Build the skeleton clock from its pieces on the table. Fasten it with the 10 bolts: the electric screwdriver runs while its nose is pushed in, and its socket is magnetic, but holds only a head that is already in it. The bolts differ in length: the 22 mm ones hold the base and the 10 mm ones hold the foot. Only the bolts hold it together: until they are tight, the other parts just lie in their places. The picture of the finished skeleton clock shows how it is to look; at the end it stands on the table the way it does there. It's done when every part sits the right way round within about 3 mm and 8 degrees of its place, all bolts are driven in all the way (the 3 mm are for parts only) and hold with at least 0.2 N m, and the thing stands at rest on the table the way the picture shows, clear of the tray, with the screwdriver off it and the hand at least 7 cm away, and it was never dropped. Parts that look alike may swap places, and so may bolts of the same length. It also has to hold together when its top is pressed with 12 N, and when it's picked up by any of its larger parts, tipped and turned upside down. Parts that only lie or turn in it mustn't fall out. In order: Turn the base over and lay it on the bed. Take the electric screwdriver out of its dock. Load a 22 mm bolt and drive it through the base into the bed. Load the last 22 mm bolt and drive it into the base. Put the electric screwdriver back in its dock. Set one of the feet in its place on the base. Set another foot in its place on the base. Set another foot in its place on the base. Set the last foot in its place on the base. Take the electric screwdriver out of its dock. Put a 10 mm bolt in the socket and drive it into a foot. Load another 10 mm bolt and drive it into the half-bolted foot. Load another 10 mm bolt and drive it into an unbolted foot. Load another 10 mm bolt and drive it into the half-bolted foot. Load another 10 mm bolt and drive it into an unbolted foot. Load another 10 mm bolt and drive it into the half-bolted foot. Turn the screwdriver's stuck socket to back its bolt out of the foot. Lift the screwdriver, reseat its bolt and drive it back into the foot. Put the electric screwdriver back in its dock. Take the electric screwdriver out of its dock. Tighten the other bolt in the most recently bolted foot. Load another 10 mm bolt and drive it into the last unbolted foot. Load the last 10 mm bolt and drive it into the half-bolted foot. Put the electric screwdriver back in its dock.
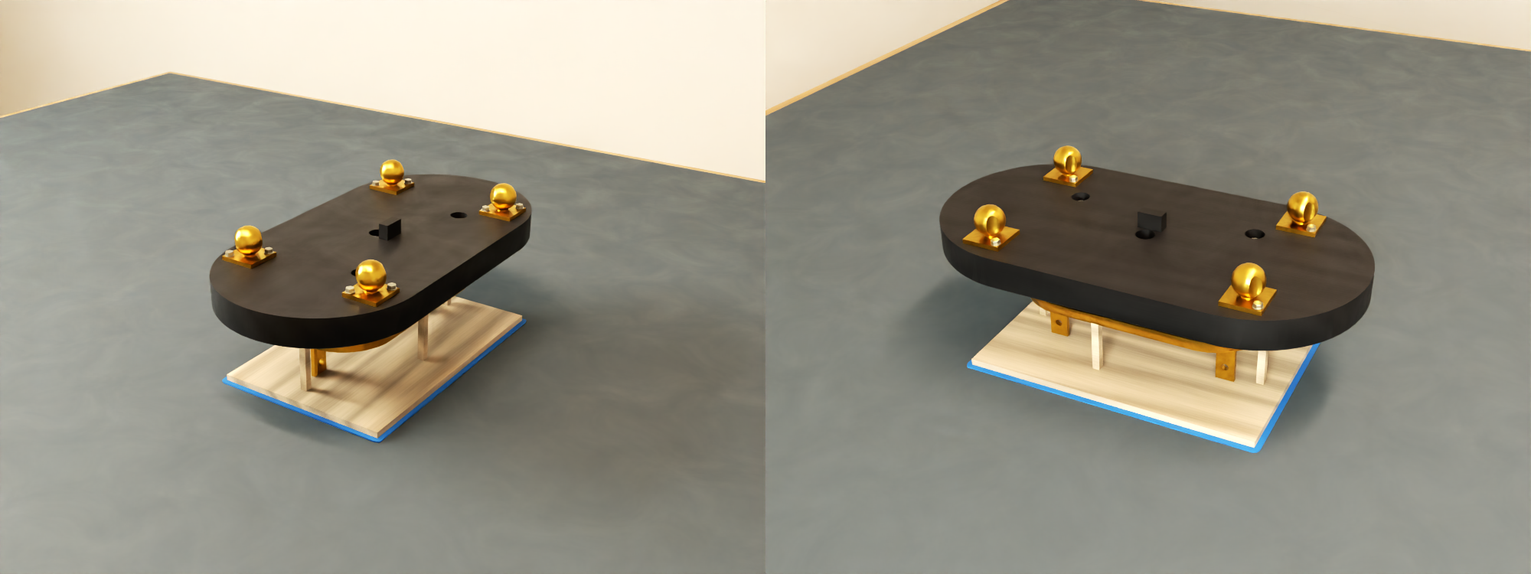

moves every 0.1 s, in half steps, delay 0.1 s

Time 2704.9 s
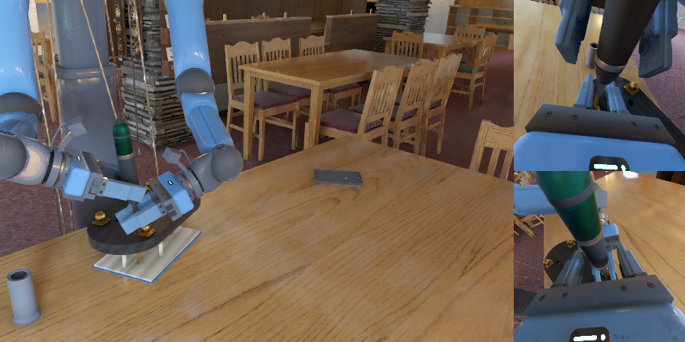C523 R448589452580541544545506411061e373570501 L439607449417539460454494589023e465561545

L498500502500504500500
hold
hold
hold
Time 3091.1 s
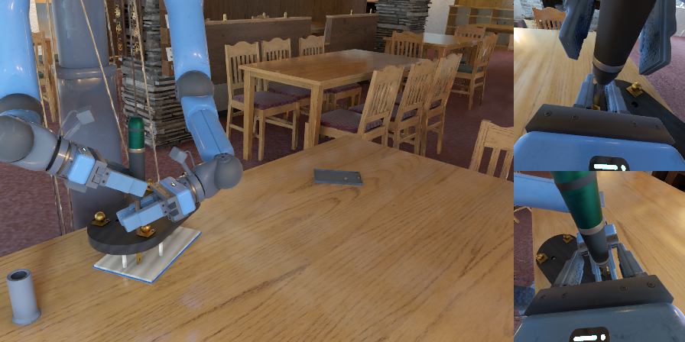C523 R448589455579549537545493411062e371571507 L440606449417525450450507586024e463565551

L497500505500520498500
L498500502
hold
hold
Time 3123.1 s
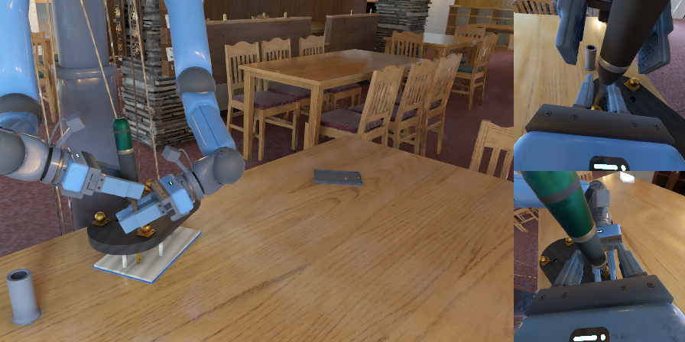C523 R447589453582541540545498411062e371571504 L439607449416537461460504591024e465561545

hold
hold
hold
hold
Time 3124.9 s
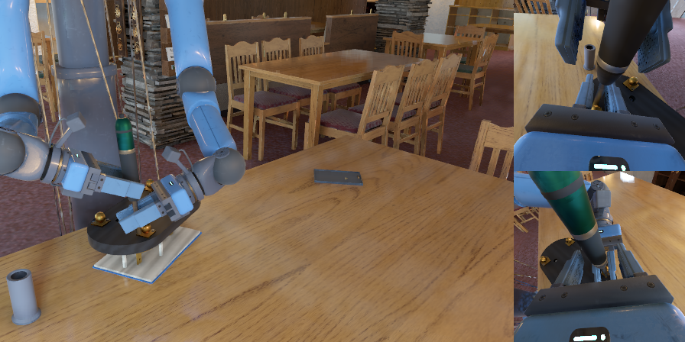C523 R447589453582541540545498411062e371571504 L439607449415537462460504592024e465560544

hold
hold
hold
hold
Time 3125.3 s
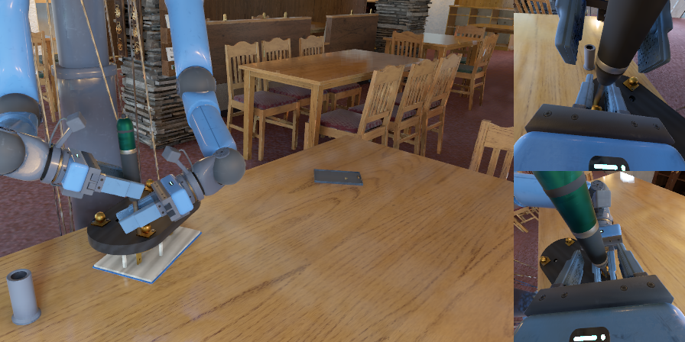C523 R447589453582541540545498411062e371571504 L439607449415537462460504592024e465560544

hold
hold
hold
hold
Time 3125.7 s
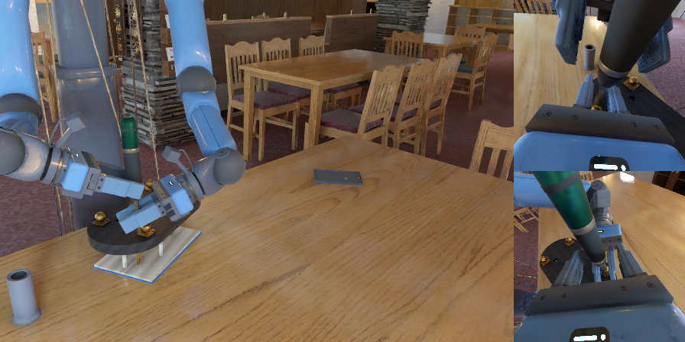C523 R447589453582541540545498411062e371571504 L439607449415537462460504592024e465560544

hold
hold
hold
hold
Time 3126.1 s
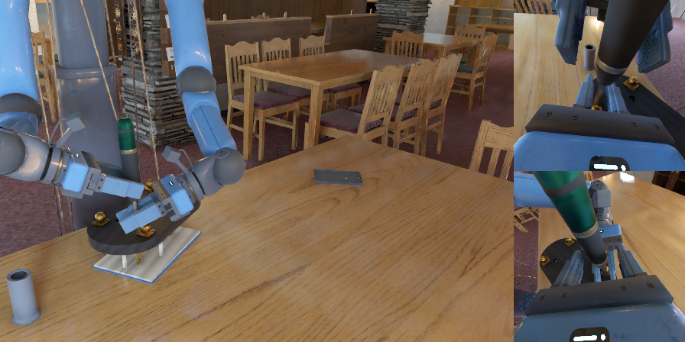C523 R447589453582541540545498411062e371571504 L439607449415537462460504592024e465560544

hold
hold
hold
hold
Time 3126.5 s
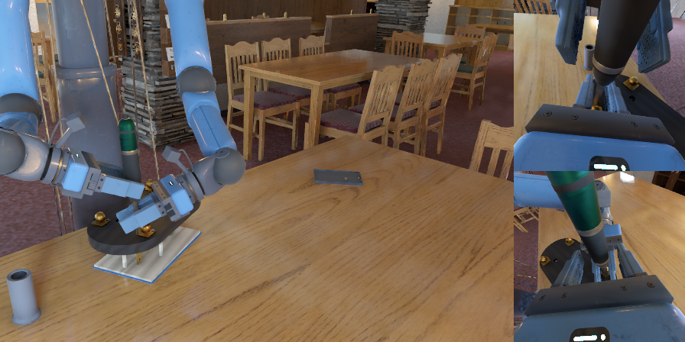C523 R447589453582541540545498411062e371571504 L439607449415537462460504592024e465560544

hold
hold
hold
hold
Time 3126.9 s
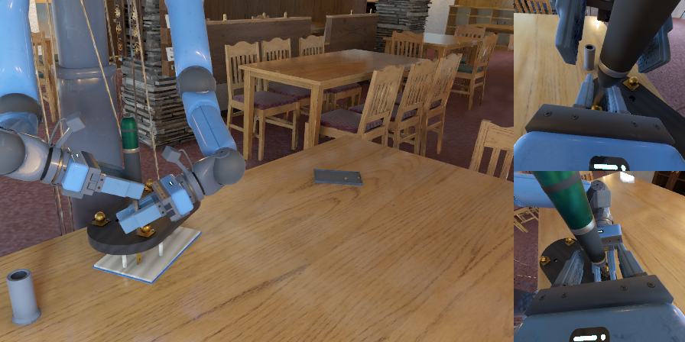C523 R447589453582541540545498411062e371571504 L439607449415537462460504592024e465560544

hold
hold
hold
hold
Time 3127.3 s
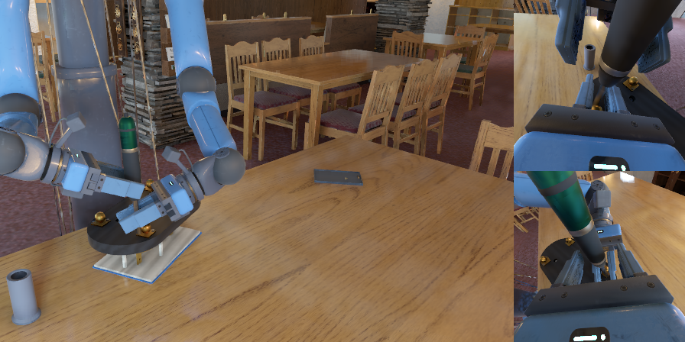C523 R447589453582541540545498411062e371571504 L439607449415537462460504592024e465560544

hold
hold
hold
hold
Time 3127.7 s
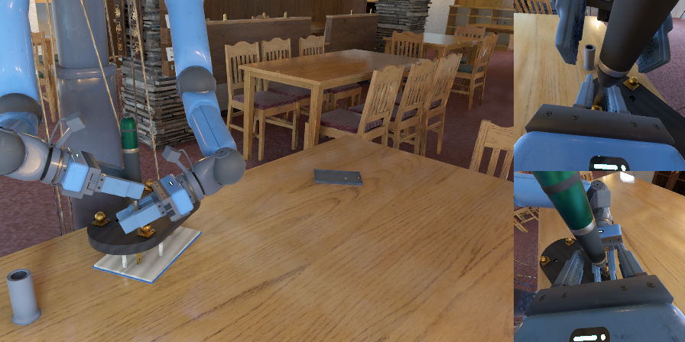C523 R447589453582541540545498411062e371571504 L439607449415537462460504592024e465560544

hold
hold
hold
hold
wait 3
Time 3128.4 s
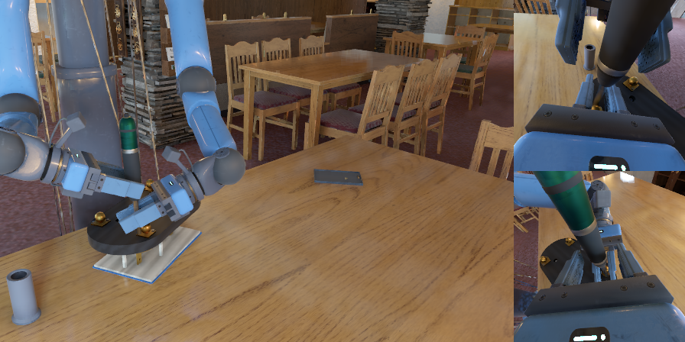C523 R447589453582541540545498411062e371571504 L439607449415537462460504592024e465560544

hold
hold
hold
hold
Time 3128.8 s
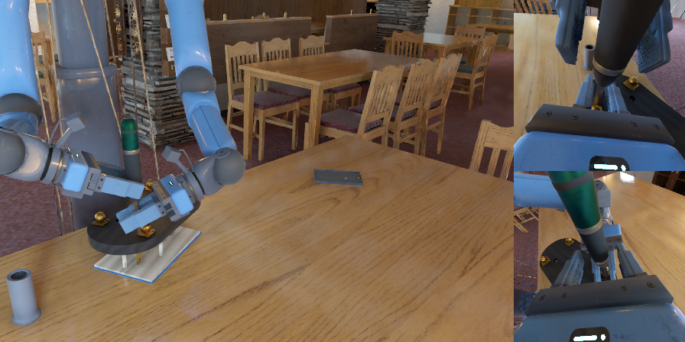C523 R447589453582541540545498411062e371571504 L439607449415537462460504592024e465560544

hold
hold
R500498500502504500503
R500498500502512500500
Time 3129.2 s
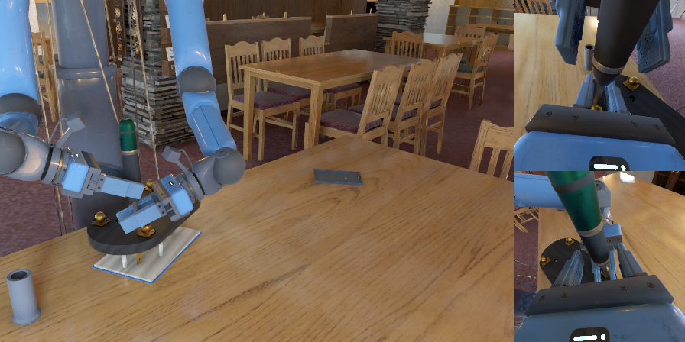C523 R447589453582541540545498411062e371571504 L439607449415537462460504592024e465560544

R500500500500520500496
R500500502500524498500
R502498500500526498494
R502498500500528500500
